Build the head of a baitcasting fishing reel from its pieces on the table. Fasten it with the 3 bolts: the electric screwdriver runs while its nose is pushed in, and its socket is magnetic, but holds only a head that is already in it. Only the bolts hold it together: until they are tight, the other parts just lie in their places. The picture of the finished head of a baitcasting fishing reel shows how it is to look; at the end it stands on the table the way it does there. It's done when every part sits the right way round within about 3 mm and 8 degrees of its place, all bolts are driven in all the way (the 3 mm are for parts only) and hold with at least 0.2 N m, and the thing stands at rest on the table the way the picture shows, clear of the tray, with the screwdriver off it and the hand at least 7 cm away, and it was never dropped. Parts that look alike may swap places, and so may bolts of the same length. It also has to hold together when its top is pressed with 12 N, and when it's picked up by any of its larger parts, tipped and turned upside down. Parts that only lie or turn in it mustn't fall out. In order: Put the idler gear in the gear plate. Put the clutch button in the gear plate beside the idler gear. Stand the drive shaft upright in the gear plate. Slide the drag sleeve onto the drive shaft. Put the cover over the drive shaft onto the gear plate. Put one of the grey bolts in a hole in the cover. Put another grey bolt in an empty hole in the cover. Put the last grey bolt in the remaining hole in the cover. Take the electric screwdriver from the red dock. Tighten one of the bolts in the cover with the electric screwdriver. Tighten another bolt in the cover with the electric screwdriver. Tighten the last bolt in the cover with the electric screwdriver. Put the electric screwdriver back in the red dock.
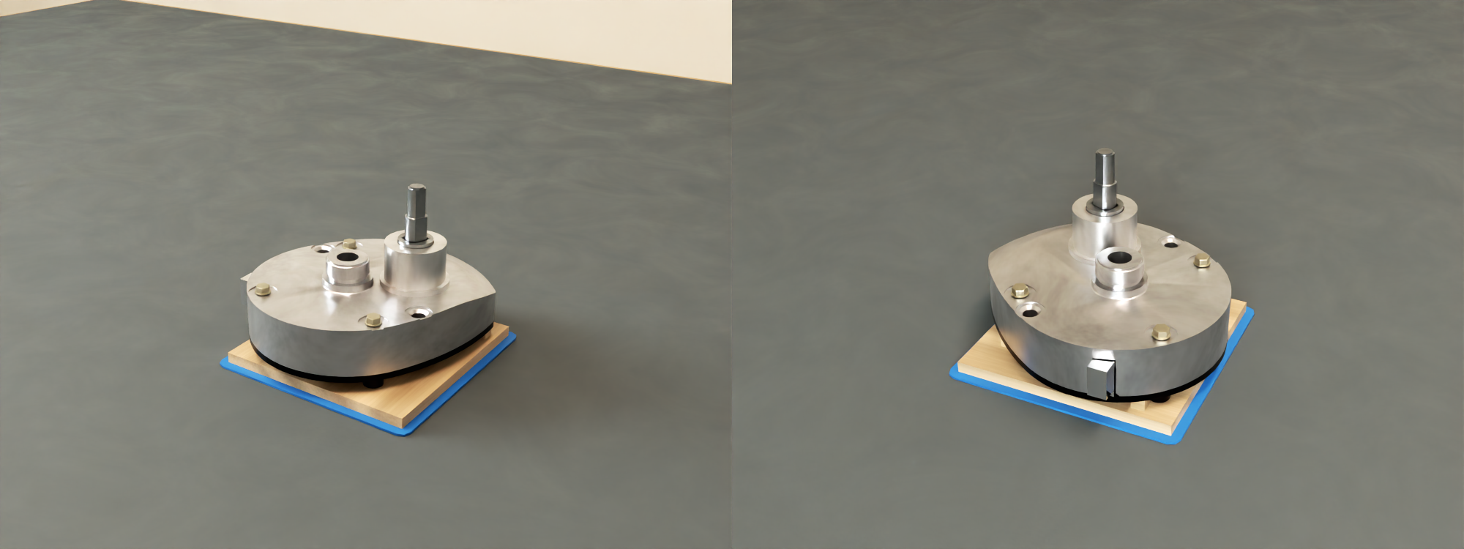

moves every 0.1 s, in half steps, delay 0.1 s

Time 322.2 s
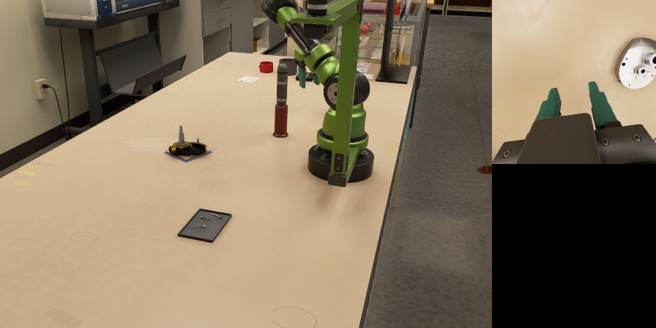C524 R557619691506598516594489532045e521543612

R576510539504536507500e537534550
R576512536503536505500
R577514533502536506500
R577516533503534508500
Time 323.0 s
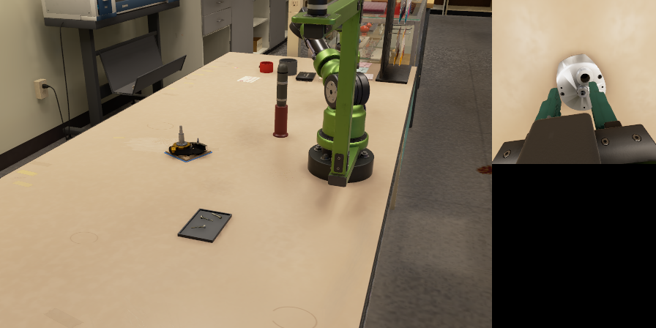C524 R590626706505599517598498480045e543558632

R523508509501510502500
R510506505500504500500
hold
hold
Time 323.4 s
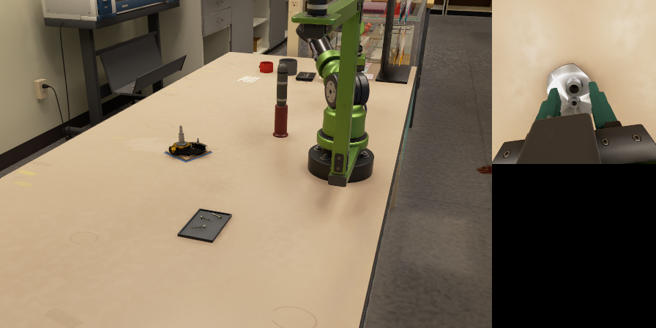C524 R594628707505599516597500474045e548561635

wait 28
R501502502
R501506502
R500508500
R500510500
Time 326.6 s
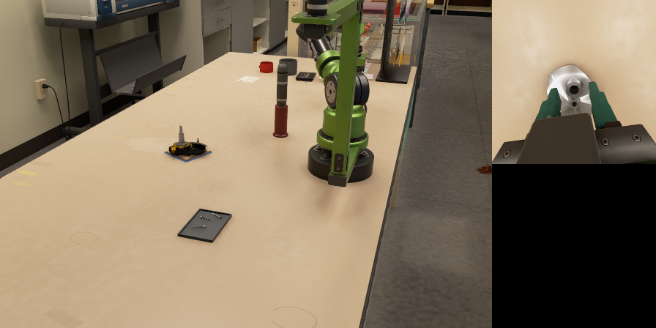C524 R594629708505598517597500474045e548561635

R499512503
R501512502
R500512500
R500514500
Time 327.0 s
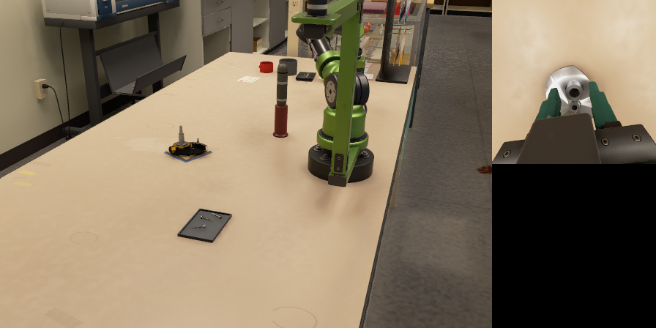C524 R594631708505598517597500474045e548562635

R501514502e494512502
R501512502502502499500
R498508501
R500504500500500500500
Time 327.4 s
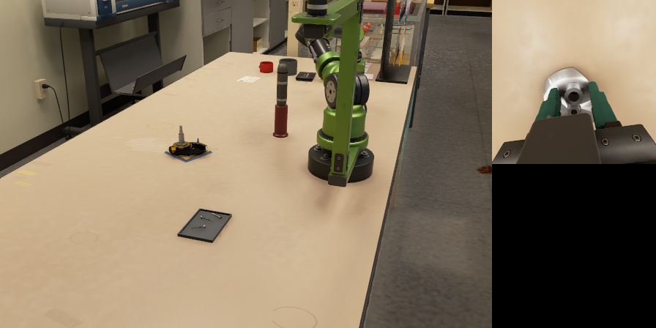C524 R594634708505598517596500474045e547564636

hold
hold
R500500500500500500492
hold
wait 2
